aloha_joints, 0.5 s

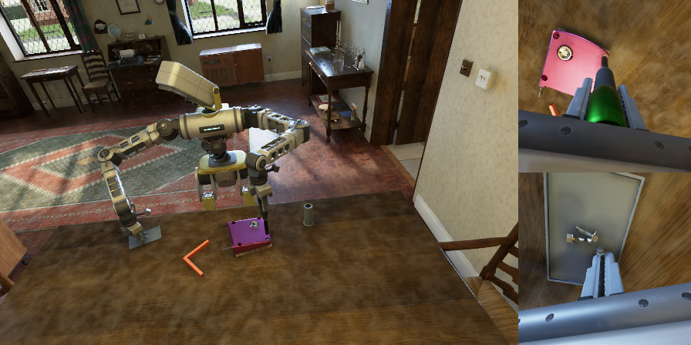R joints 46 73 -71 97 -105 68 -108, 378 -410 18, 0 0 -100, 75 67 0, 4. L joints 94 35 -89 83 -87 95 -22, 509 181 237, -1 2 -100, 94 34 0, 34. Torso joints 414. Base. Camera 1372 161 987, -82 2 -57, 10 99 -11
[1.643, 0.612, -1.556, 1.447, -1.524, 1.659, -0.385, 0.31, 0.798, 1.279, -1.245, 1.684, -1.840, 1.179, -1.881, 0.04, 0.414, 0.000, 0.000, 0.000]

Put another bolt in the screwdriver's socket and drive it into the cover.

[1.645, 0.611, -1.555, 1.446, -1.523, 1.661, -0.384, 0.00, 0.797, 1.278, -1.247, 1.681, -1.841, 1.178, -1.881, 0.00, 0.414, 0.000, 0.000, 0.000]
